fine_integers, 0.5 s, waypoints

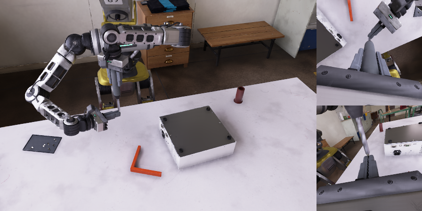R 363 -90 901, -34 93 -17, 94 34 -1, 2. L 360 -79 1073, 0 0 -100, -65 -76 0, 30. Base. Camera 1271 -139 1710, -74 19 -65, 25 97 0
36257,-9043,90113,-10486,-14929,-8778,156,35955,-7875,107273,29415,-10937,-31,3011,0,0,0

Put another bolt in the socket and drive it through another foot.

36169,-8654,90246,-10487,-14919,-8790,26,35939,-7879,107373,29415,-10926,-32,5,0,0,0
